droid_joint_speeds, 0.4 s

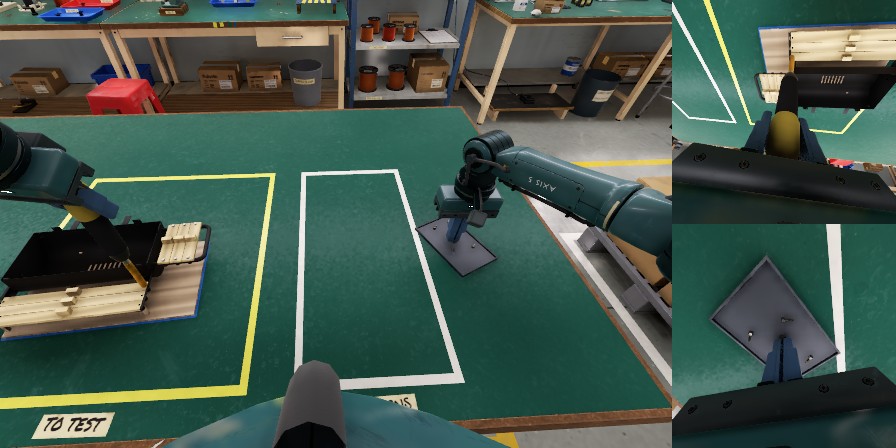R joints 67 38 -77 66 -107 80 -150, 567 -281 15, 3 1 -100, 4 100 1, 2. L joints 77 75 -67 122 77 -80 36, 456 308 224, 43 -8 -90, 18 98 0, 35. Torso joints 352. Base. Camera 110 -5 522, 70 -4 -71, -6 -100 0

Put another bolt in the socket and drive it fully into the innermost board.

[0.03, 0.10, 0.11, 0.14, 0.18, 0.11, 0.18, 1.00, 0.17, -0.07, 0.14, -0.08, 0.17, -0.25, -0.04, 1.00, 0.000, 0.000, 0.000, 0.000]
